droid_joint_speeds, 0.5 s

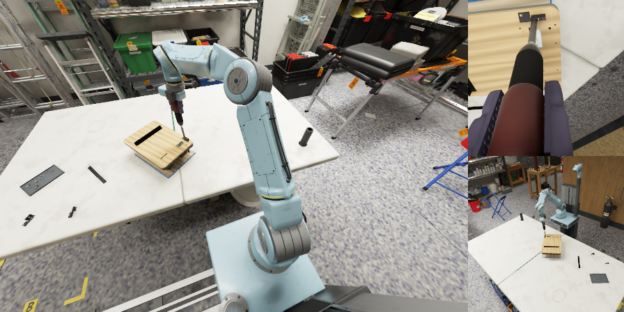R joints 6 43 44 66 -52 100 -131, 620 183 274, -9 9 -99, -73 -69 0, 34. Torso joints 451. Base. Camera 11 159 673, 59 -21 -78, -34 -94 0

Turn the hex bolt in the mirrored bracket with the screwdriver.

[0.00, 0.00, 0.00, 0.00, 0.00, 0.00, 0.00, 0.67, 0.000, 0.000, 0.000, 0.000]
